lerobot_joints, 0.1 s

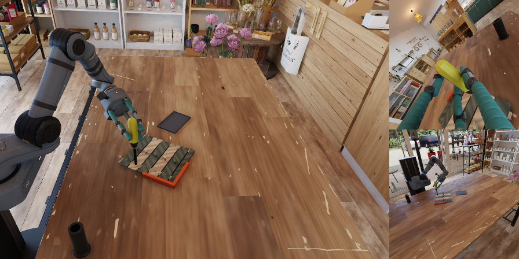R joints -30 -29 33 121 -93 109 -57, 503 102 161, 48 -84 -24, -87 -50 -1, 45. Torso joints 585. Base. Camera 590 -722 802, 11 79 -60, 99 -9 6
{"j1.pos": -30.0, "j2.pos": -28.9, "j3.pos": 32.8, "j4.pos": 121.4, "j5.pos": -93.2, "j6.pos": 109.0, "j7.pos": -56.9, "grip.pos": 35, "t1.pos": 585.0, "forward.pos": 0.0, "left.pos": 0.0, "turn_left.pos": 0.0}

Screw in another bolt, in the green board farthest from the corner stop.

{"j1.pos": -30.8, "j2.pos": -26.7, "j3.pos": 34.3, "j4.pos": 117.8, "j5.pos": -94.5, "j6.pos": 110.6, "j7.pos": -63.4, "grip.pos": 23, "t1.pos": 584.7, "forward.pos": 0.0, "left.pos": 0.0, "turn_left.pos": 0.0}
